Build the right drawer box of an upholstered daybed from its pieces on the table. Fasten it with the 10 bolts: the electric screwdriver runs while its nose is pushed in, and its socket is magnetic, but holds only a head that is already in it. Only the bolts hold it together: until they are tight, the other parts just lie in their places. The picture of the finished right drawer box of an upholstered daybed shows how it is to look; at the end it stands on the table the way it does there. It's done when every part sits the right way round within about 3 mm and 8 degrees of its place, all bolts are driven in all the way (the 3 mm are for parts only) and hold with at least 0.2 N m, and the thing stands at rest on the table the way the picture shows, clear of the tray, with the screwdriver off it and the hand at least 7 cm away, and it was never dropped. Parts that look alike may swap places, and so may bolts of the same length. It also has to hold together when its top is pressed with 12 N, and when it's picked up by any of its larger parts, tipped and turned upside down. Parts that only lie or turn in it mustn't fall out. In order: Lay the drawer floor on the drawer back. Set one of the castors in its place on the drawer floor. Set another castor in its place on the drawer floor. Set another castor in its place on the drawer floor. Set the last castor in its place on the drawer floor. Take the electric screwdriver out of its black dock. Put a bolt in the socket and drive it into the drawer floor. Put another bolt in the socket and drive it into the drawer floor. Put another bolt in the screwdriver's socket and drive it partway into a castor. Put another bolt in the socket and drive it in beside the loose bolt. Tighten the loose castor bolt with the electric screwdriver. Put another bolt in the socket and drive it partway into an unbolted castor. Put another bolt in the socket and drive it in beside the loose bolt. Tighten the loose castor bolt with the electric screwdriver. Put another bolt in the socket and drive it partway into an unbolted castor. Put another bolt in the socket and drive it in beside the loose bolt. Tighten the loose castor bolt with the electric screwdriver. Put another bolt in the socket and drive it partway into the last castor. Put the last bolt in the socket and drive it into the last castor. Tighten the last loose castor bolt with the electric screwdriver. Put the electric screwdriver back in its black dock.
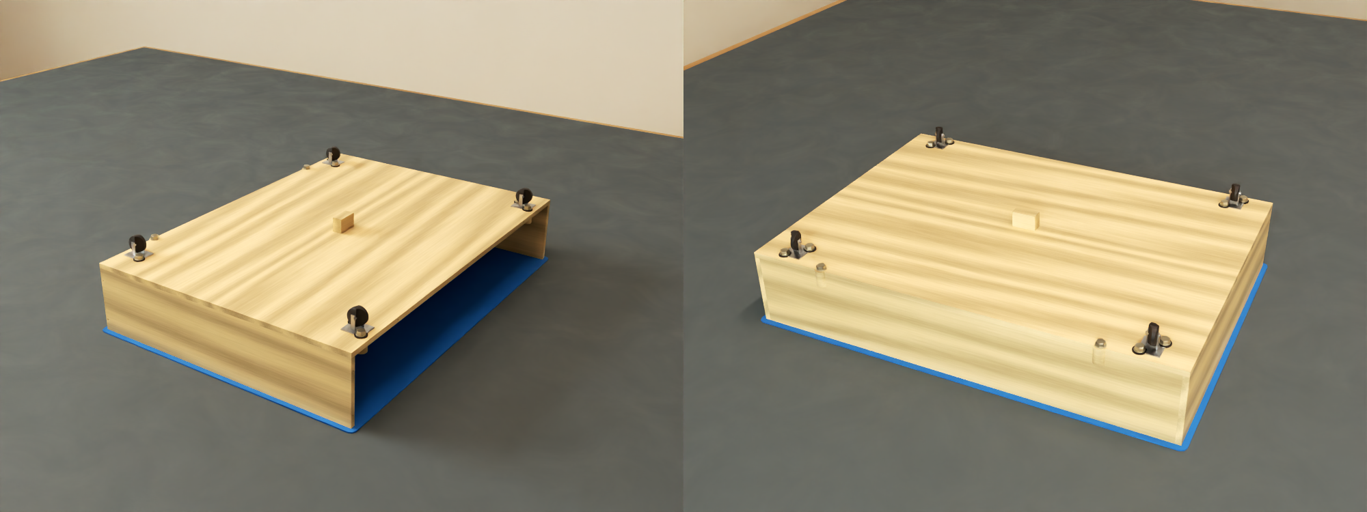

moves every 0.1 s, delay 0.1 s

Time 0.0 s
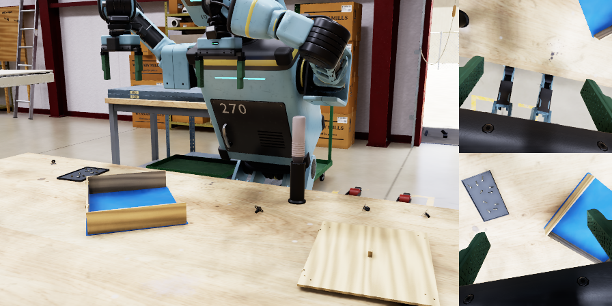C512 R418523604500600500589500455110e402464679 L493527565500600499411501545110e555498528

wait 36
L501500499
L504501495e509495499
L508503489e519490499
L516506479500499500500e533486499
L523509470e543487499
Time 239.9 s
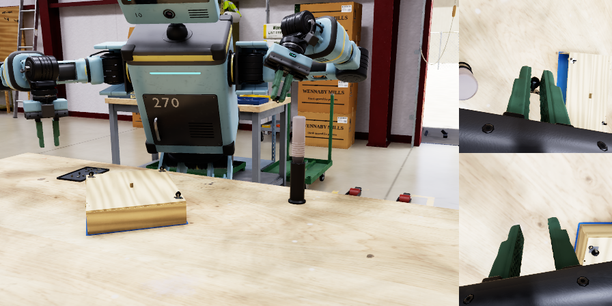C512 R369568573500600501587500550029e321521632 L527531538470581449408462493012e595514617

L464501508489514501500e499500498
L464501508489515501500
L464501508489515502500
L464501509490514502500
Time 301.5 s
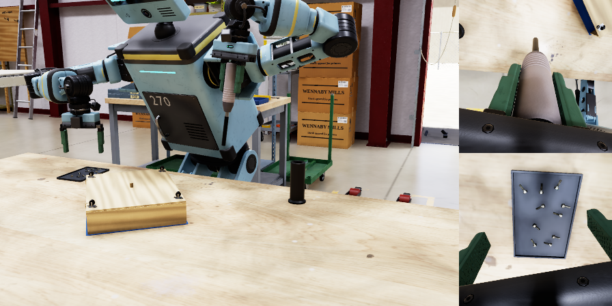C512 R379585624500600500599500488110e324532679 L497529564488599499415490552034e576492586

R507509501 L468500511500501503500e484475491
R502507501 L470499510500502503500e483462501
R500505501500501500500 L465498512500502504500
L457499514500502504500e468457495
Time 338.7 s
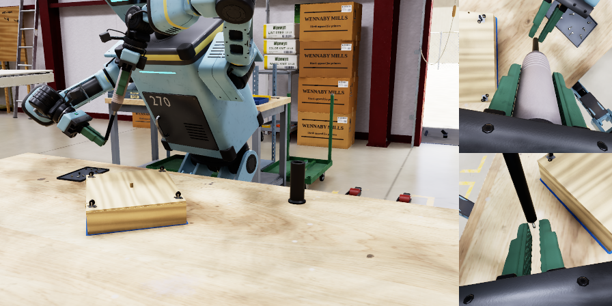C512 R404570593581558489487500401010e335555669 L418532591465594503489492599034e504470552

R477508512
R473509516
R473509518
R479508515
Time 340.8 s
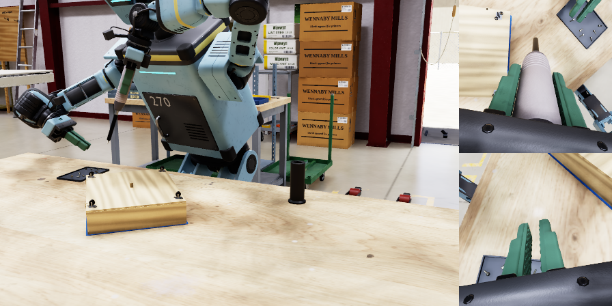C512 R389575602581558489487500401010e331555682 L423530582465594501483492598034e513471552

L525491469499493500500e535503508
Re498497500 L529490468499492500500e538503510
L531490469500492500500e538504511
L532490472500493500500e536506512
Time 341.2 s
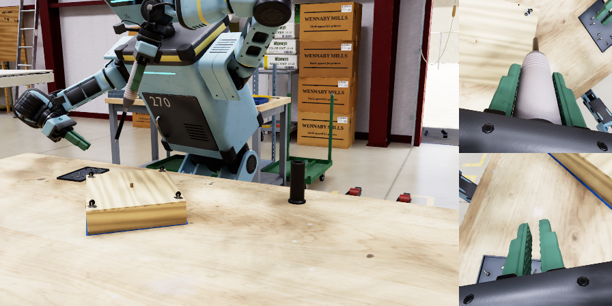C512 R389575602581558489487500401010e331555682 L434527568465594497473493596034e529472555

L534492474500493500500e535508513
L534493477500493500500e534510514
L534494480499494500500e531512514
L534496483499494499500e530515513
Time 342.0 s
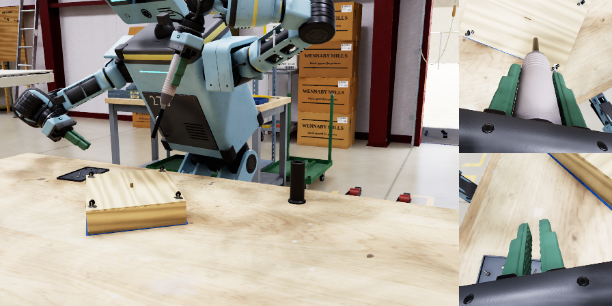C512 R389574602581558489487500401010e331554683 L463523550465593491456492589034e558484566

L523507497e517524506
L520508499500501499500e514524504
R500501500 L516510501500503499500e510525502
L512511503500505500500e508526500
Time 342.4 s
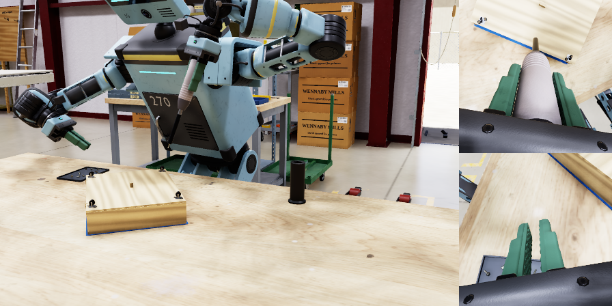C512 R389575602581558489487500401010e331554683 L474527548466593491456492589034e565495568

L508510505500506500500
L504510505500506500500e501525495
L502510505500506500500
L500506505499505500500e498516495
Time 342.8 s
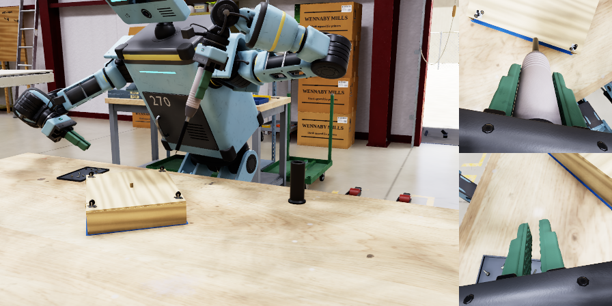C512 R389575602581558489487500401010e331554683 L477532550465594495464492593034e567507567

L499504504500504500500e502498502
L499505506500506500500e504491505
L497506507500508500500
L497505506500507500500
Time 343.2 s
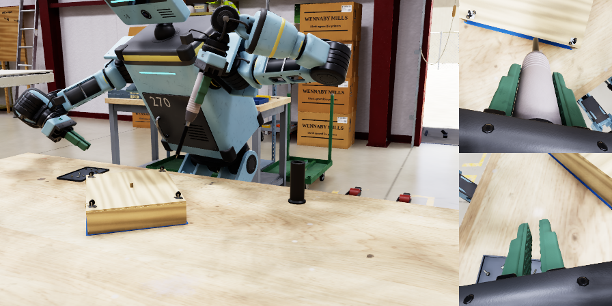C512 R388575602581558489487500401010e331554683 L477535552465594497472492596034e567510567

L497505505500506500500
L496503505500505500500e494514492
L496503506500505500500e492518490
L496502505500505500500
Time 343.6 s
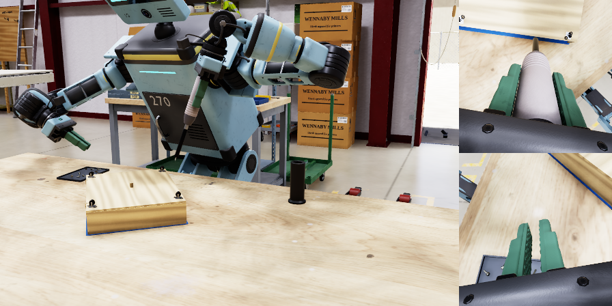C512 R389575602581558489487500401010e331554683 L475537555465594501481492598034e566514564

L497501504500505500500
L497501503500504501500e498502498
L498501502
L500500502500501500500
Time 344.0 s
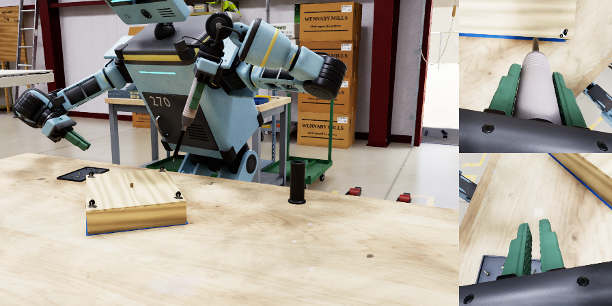C512 R389575602581558489487500401010e331554682 L474538556465594503489492599034e563519562

hold
hold
hold
hold
hold
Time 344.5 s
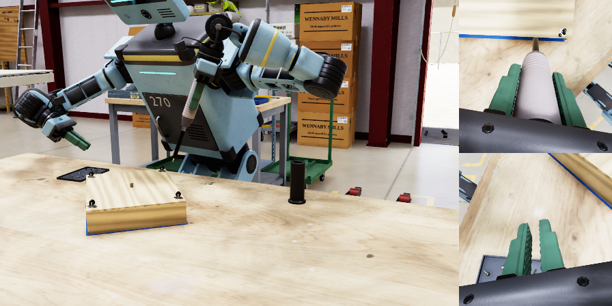C512 R389575602581558489487500401010e331554682 L474539557465594503489493599034e563519562

hold
hold
hold
hold
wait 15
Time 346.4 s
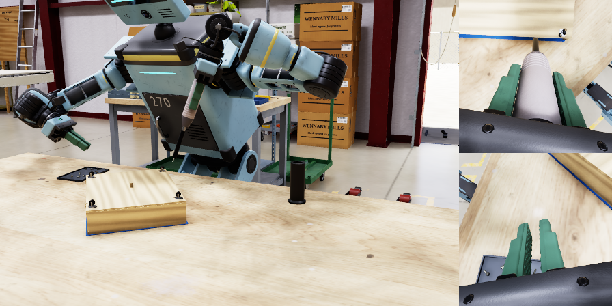C512 R389575602581558489487500401010e331554682 L474539557465594503489492599034e563519562

hold
hold
hold
hold
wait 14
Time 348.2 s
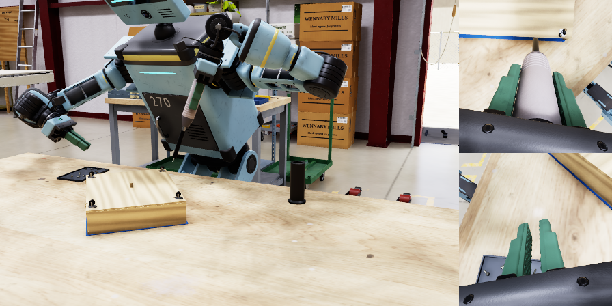C512 R389575602581558489487500401010e331554682 L474539557465594503489492599034e563519562

hold
hold
hold
hold
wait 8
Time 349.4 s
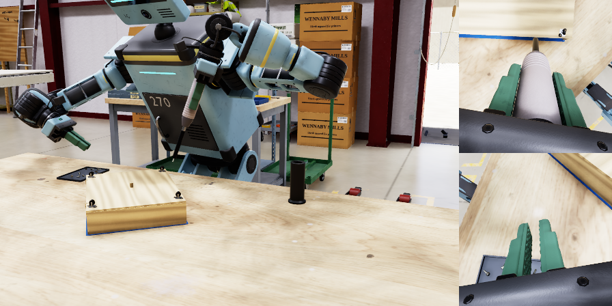C512 R389575602581558489487500401010e331554682 L474539557465594503489492599034e563519562

hold
hold
hold
hold
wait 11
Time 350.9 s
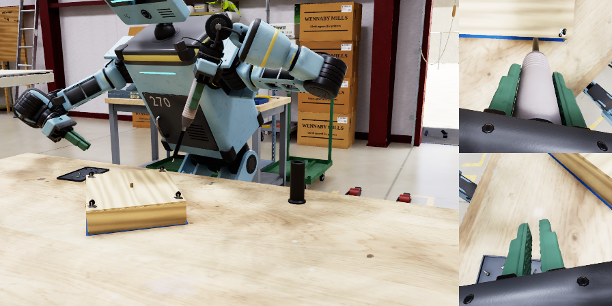C512 R389575602581558489487500401010e331554682 L474539557465594503489492599034e563519562

hold
hold
hold
hold
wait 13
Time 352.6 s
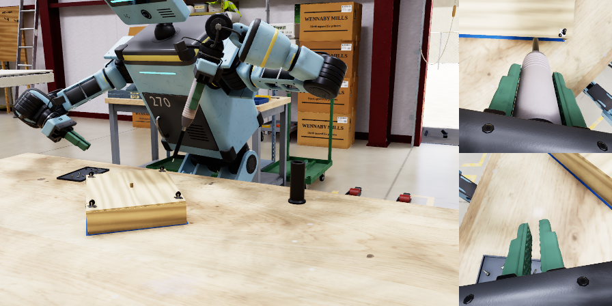C512 R389575602581558489487500401010e331554682 L474539557465594503489492599034e563519562

hold
hold
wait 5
R500500500500499500503 L499499500
R499501501498496501500 L494499499500498499500
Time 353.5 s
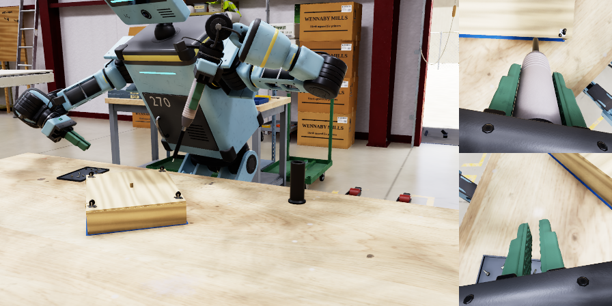C512 R389575602581558489487500401010e331554682 L474539557465594503489492599034e563519562

R499503502496493503496 L486500497501495498500
R498504503495490504500 L474501496502492497500
R498503504494488505500 L463501496502490496500e444516467
R498504504492486506500 L462500498501490495500e451499473
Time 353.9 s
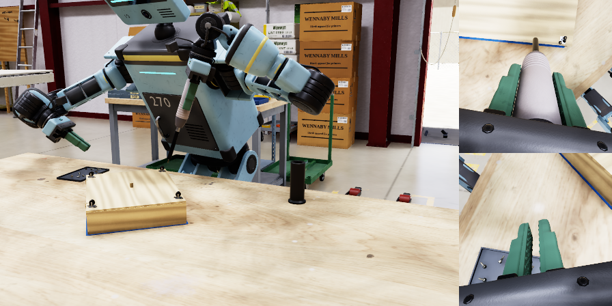C512 R388576603579561494497495400009e331554681 L468539556468595502482491598034e549530552

R497505505492485506500 L468498499500491496500e463489481
R498505506492485506500 L473499498501491497500e472486487
R498503505492485506500 L474499498501491497500e475485490
R497504505492485507500 L473499499501492497500e473485491
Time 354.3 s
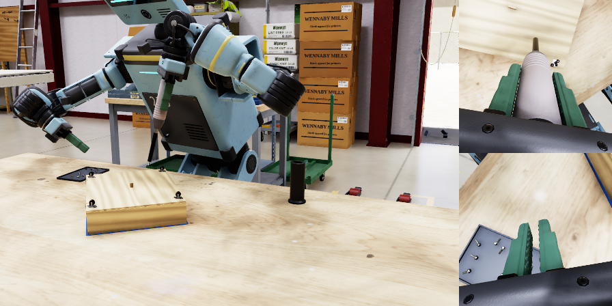C512 R387578605574568503520483403009e331553677 L453539555475597499467492594034e531527542

R496506505492485507500 L473499499501492497500e473485491
R496506505492485506500 L474499499501492497500e474484493
R497504505492485506500 L474499499501492497500e475481495
R496503504492484507500 L473499498501492497500e475479497
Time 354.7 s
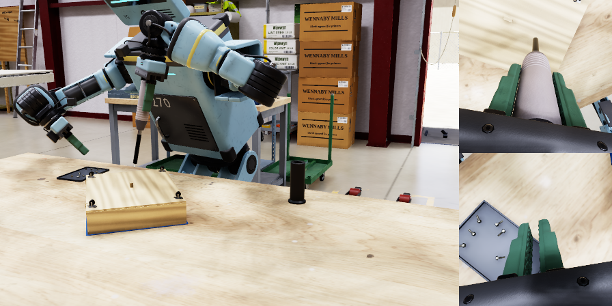C512 R385580607565575511543475413009e331552675 L441539554480598498455493589034e519520539

R496505504493484507500 L473499499501492497500e473482498
R496504503492485506500 L473498499501492497500e473481499
R496506504492485506500 L474500499501492496500
R496504504492485506500 L474499498501491497500e471490501
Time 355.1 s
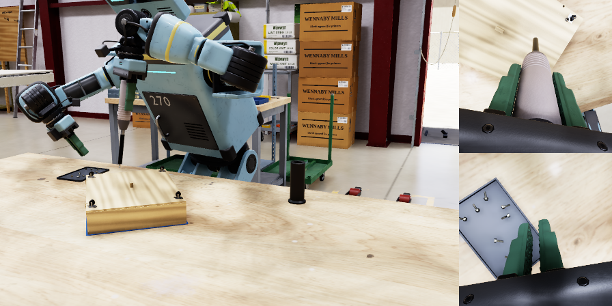C512 R384582609554583515565471430009e332550672 L429539553486599497444494583034e507512537

R496503503492485506500 L474499498500491497500e474485503
R496504503492485507500e499496499 L474499497500492497500e473484504
R497505503492485507500 L473499497501492497500
R497506504493485506500 L469502498502490496500
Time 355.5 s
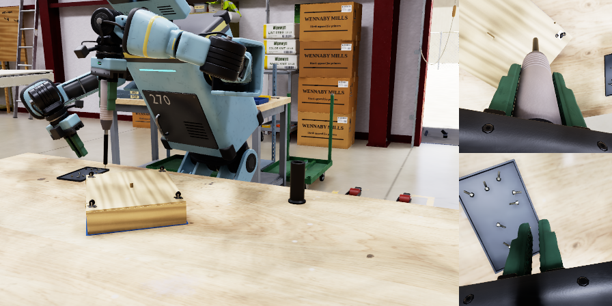C512 R382584610541590515582471451009e331548672 L417539552492600497433497574034e494506539

R496502502492485506500 L462501498501489495500
R496505503492485506500 L470508499501491496500
R496504502492485506500 L484511500500495498500
R497503502492485506500 L496508499
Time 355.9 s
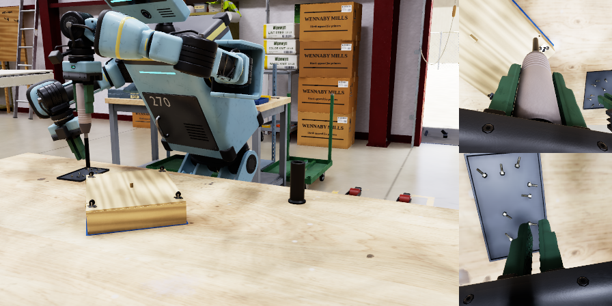C512 R380586612529595513594475475009e331548672 L403541552500600499423501563034e478505542

R497503502492485507500 L500503500
R497504502492485507500
R497504502492485506500
R496504502492485506500
